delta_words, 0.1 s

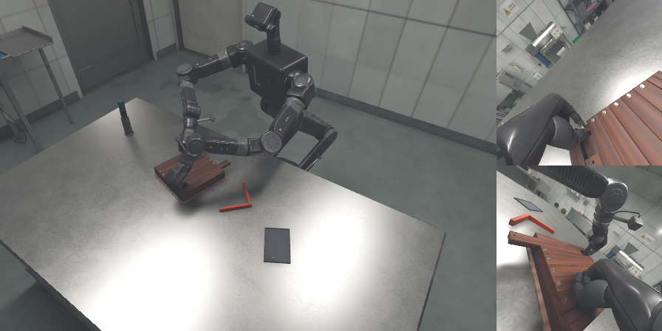R -253 1021 1148, -1 93 -36, -7 -36 -93, 0, tips 34 68 98, 21 43 63, 5 40 64, -10 38 59, -22 37 55. L -287 1007 943, 0 100 0, 76 0 65, 0, tips 15 -37 124, 16 -54 125, 7 -45 63, -10 -43 56, -22 -42 51. Base. Camera 1059, 0 68 73, 100 -1 0

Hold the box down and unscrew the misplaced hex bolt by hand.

R left 1 down 18 away 2 tipaway 1 tipleft 1t498488510i500499500m500500500r500500501l500500500 L left 1 near 1 tipaway 0t501493498i501507497m500500500r500500501l500500500 B500500500
